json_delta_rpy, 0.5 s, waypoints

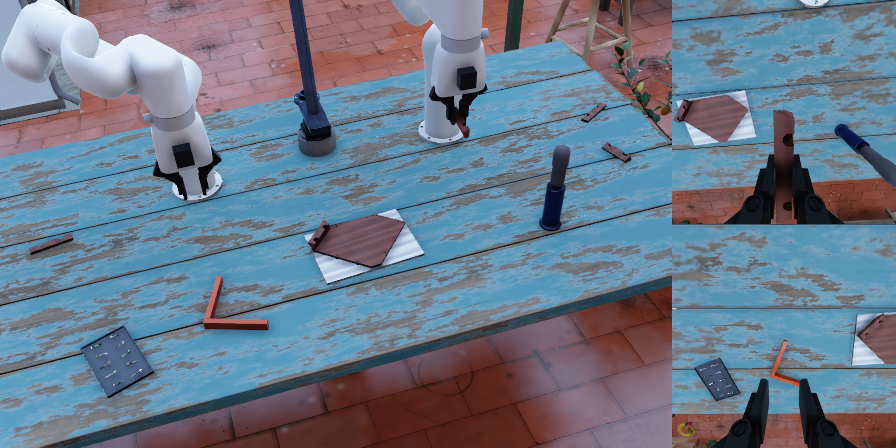R 391 -330 260, 0 0 -100, 0 100 0, 31. L 386 226 291, 0 0 -100, 8 100 0, 15. Camera 1536 -289 1113, -73 15 -67, 27 96 -7

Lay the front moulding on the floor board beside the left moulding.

{"right": {"position": {"x": 0.0, "y": 0.0, "z": 0.1}}, "left": {"position": {"x": -20.0, "y": -96.8, "z": -73.7}, "rotation": {"roll": 0.2, "pitch": -0.3, "yaw": -34.3}, "grip": 0.00}}
